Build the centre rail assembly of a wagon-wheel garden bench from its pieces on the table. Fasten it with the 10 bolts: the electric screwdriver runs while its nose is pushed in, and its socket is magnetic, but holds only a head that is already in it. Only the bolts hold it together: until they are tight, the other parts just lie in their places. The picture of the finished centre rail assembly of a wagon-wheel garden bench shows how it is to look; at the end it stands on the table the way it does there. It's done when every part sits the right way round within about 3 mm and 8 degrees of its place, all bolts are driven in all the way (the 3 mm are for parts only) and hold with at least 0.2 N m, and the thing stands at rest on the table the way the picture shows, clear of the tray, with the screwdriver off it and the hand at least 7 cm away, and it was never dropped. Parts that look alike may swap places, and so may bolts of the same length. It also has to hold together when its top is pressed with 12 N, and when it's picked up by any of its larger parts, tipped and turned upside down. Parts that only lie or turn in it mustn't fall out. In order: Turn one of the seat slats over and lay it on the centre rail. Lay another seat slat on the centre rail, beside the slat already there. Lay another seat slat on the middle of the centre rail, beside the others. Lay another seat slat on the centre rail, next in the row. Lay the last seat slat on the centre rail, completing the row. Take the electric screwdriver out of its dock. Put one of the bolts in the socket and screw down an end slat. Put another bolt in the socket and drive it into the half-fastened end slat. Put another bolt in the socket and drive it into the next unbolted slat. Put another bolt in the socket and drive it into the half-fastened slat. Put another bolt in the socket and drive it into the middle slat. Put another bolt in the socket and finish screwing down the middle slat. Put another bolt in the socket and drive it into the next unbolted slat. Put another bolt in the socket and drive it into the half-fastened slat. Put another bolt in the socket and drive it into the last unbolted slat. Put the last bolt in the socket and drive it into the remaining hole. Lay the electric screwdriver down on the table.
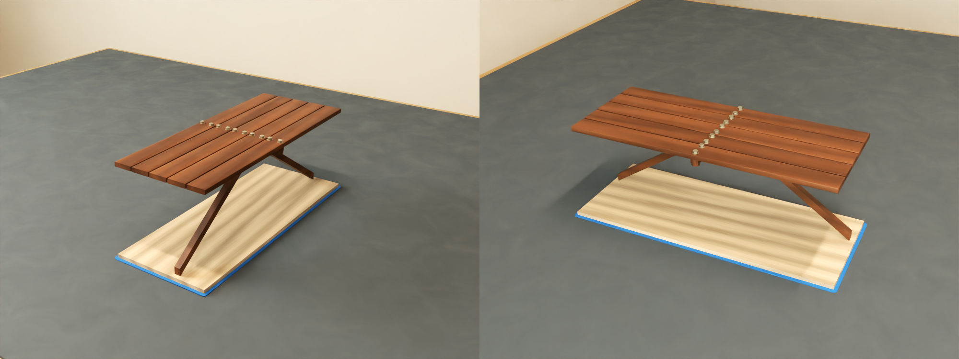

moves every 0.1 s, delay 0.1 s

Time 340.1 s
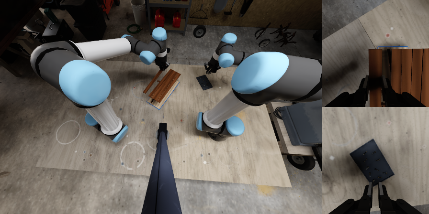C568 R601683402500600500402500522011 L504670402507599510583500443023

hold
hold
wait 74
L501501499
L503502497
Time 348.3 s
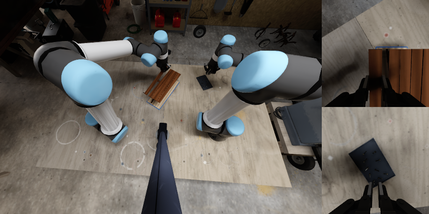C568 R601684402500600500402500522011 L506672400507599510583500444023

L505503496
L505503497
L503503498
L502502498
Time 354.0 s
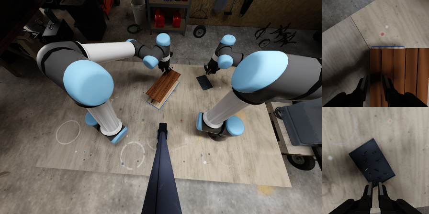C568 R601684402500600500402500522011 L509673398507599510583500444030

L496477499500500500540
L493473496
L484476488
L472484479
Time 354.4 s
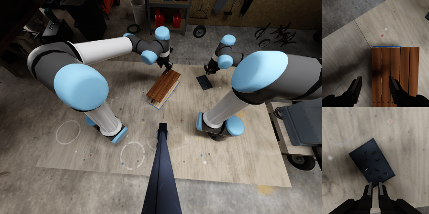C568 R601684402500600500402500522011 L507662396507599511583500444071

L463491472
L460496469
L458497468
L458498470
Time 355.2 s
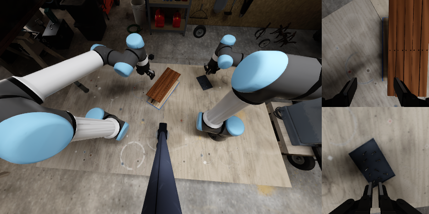C568 R601684402500600500402500522011 L472658371508599511583500444070

L454499479496498499500
L450498487495496498500
L450497492495495496500
L449495493496495495500
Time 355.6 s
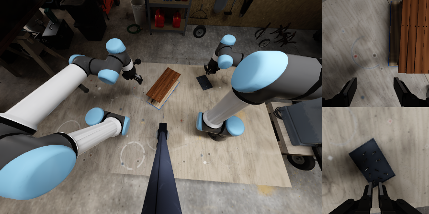C568 R601684402500600500402500522011 L454658363510599507584495446070

L448495494497495494500
L449496495498495493500
L448497495499494492500
L449497495501493492500
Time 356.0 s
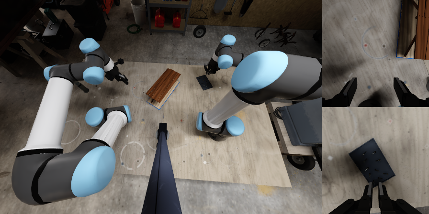C568 R601684402500600500402500522011 L432656361520598505587485453070

L448496495503493493500
L448497495504493493500
L447497495505493493500
L448496496507492494500
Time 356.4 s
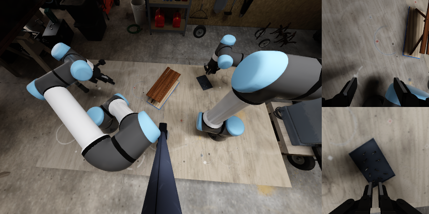C568 R601684402500600500402500522011 L411655359530595512589477461070

L448495497509492495500
L447495497510491496500
L446495497511491498500
L448496496511490499500
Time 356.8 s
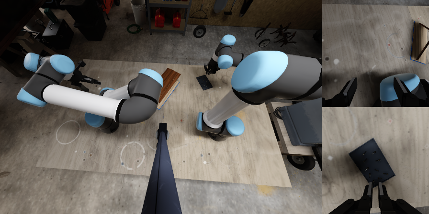C568 R601684402500600500402500522011 L385653357535588531592474470070

L448497496512489501500
L447497496513489503500
L447497496513489505500
L447497496513488507500
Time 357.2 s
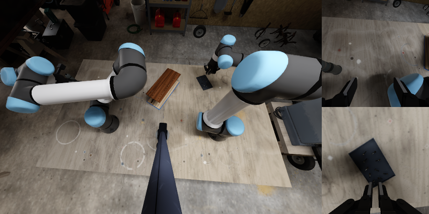C568 R601684402500600500402500522011 L365652356529582549595480478070

L448498497512487509500
L450500498511486510500
L458506503509488509500
L471515509506491507500
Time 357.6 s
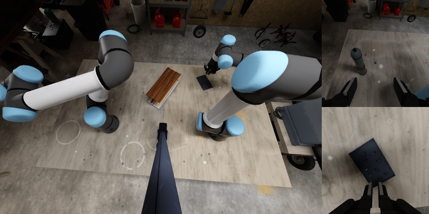C568 R601684402500600500402500522011 L343651354510574567600493493070

L485520514503495505500
L495521514
L500517512
R500500500 L501512509
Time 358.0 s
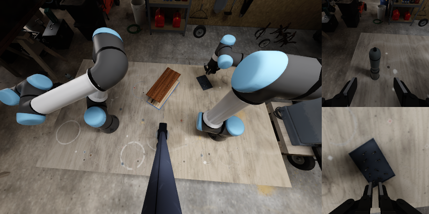C568 R601684402500600500402500522011 L334659360500570572600499500070

L501507506
hold
hold
L501500500
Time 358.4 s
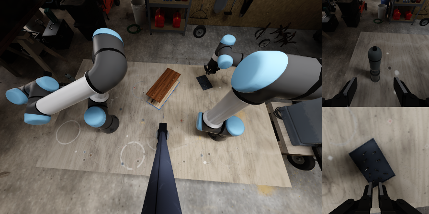C568 R601684402500600500402500522011 L334662362499570572600500501070

hold
hold
hold
hold
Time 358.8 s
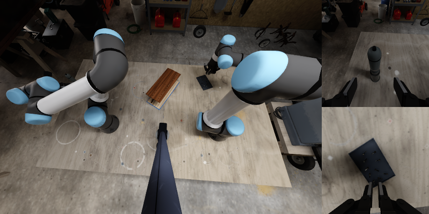C568 R600684402500600500402500522011 L335662362499570572600500501070

hold
hold
hold
hold
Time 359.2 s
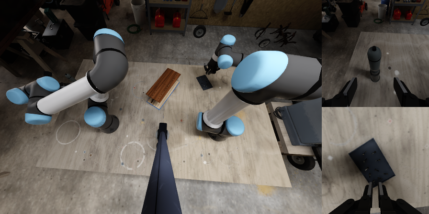C568 R600684402500600500402500522011 L335662362499570571600500501070

hold
hold
hold
hold
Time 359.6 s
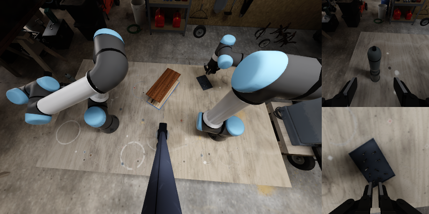C568 R600684402500600500402500522011 L335662362499570571600500501070

hold
hold
hold
hold
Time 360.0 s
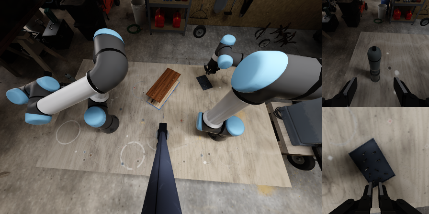C568 R600684402500600500402500522011 L335662362499570571600500501070

hold
hold
hold
hold
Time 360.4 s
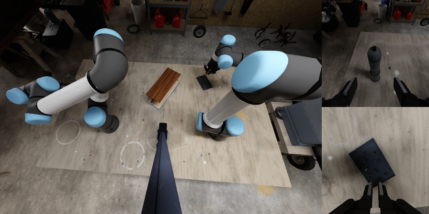C568 R600684402500600500402500522011 L335662362499570571600500501070

hold
hold
hold
hold
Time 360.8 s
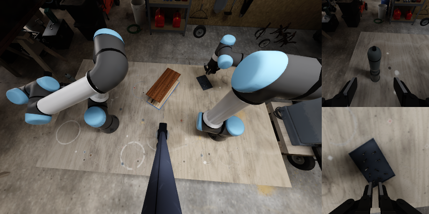C568 R600684402500600500402500522011 L335662362499570571600500501070

hold
hold
hold
hold
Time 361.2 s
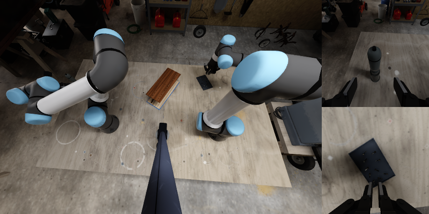C568 R600684402500600500402500522011 L335662362499570571600500501070

hold
hold
L500500500500500500480
L500502502
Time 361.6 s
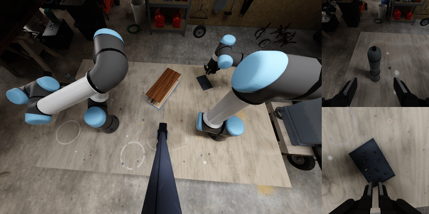C568 R600684402500600500402500522011 L335662362499570571600500501065

L499504505
L499507508
L499510510
L500513514
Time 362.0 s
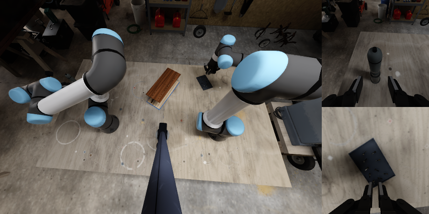C568 R600684402500600500402500522011 L334665365499570571600500501050

L499514516
L499515516501499500500
L500515516
L500514514
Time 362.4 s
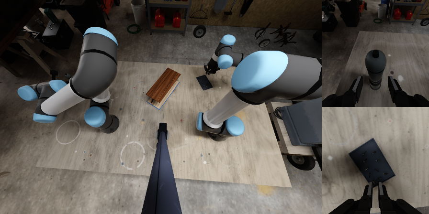C568 R601684402500600500402500522011 L334671372500570572600499501050

L500511511
L500508509
L500505506500499501460
L500503503
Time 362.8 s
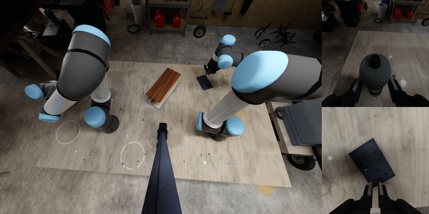C568 R600684402500600500402500522011 L334675376499570572600500502047

hold
hold
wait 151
R500501500500502500500
R500501500500504500500
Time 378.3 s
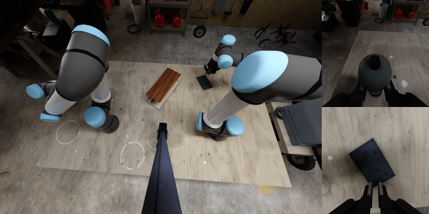C568 R600684402500600500402500522011 L334675376498570572600500502031

R500502498500508500500
R499503497500513500500
R499505495500518500500
R499505494500521500500
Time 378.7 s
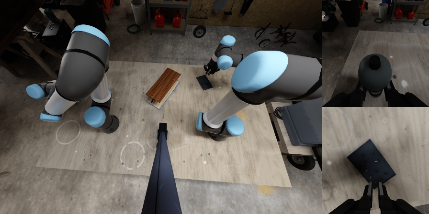C568 R600685401500600500406500534011 L334675376498570572600500502031

R499506494500525500500
R499507493500529500500
R499508493500532500500
R498509492500534500500
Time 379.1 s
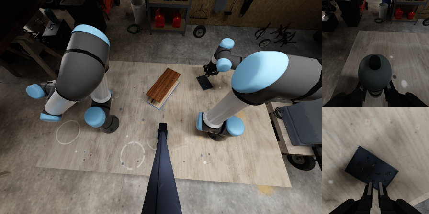C568 R600687398500600500425500566010 L334675376498570572600500502031

R498509492500534500500
R498508492500533500500
R498509493500530500500
R499512495500526500500
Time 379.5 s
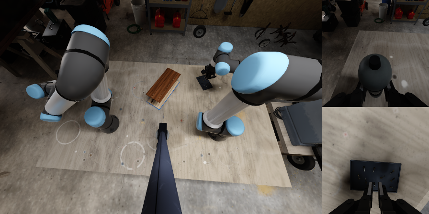C568 R599692395500600500472500596011 L334675376498570572600500502031

R499516496500518500500
R500520498500509500500
R500518499
R500514499
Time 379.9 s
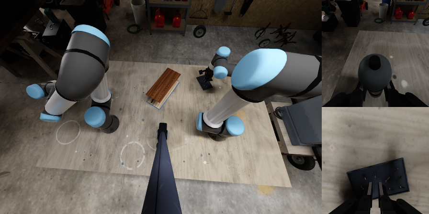C568 R599699393500600499494501600011 L334675376498570572600500502031

R500507501
R500503501
hold
hold
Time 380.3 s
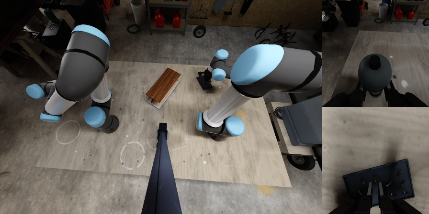C568 R599702393500600499494500600011 L334675376498570572600500502031

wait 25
R500501500
R499502499
R499504499500499500500
R499505500
